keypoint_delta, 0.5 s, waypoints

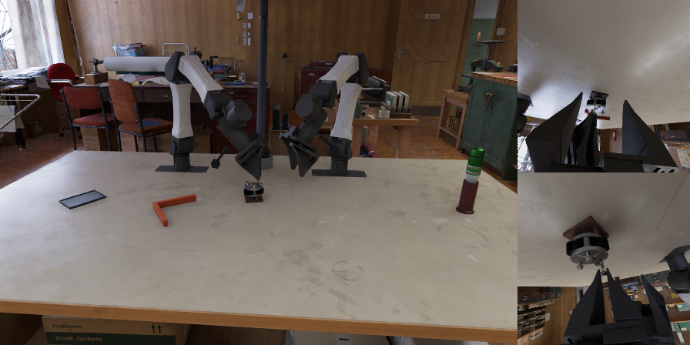R -5 401 1061, 68 72 -13, 21 -2 98, 11. L 127 393 1089, -51 85 -16, 28 -1 -96, 68. Camera 476, 0 35 94, 100 0 0

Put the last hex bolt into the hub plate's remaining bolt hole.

R499502500502501505500501497 L500500500501500496499500504
